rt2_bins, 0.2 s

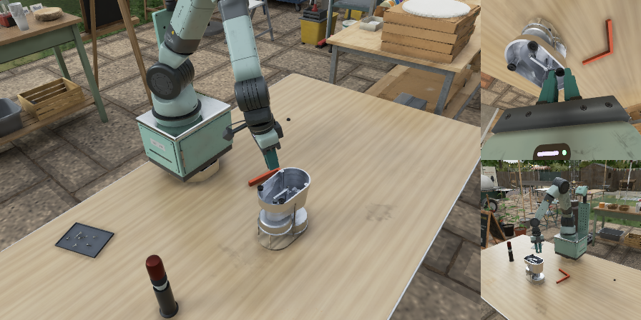R 396 -34 233, 12 18 -98, -85 53 0, 17. Camera 862 -647 848, -54 57 -62, 75 66 -5

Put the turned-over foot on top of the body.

0 135 148 118 130 126 105 254
